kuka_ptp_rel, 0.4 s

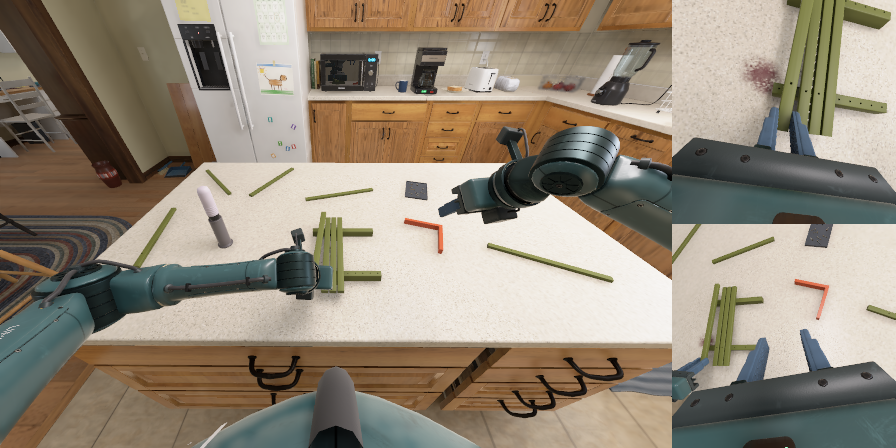R joints 69 64 -54 125 63 -81 -135, 492 -248 261, 64 11 -76, 17 -98 1, 45. L joints 63 29 -86 114 32 -86 -98, 467 60 60, 55 -3 -84, -5 -100 0, 17. Torso joints 347. Base. Head 0 39. Camera 115 0 527, 78 0 -63, 0 -100 0

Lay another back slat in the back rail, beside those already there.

L: PTP_REL {A1 -0.42, A2 -0.21, A3 -0.40, A4 -1.03, A5 0.06, A6 0.45, A7 -0.40}
L: GRIP(8.6)
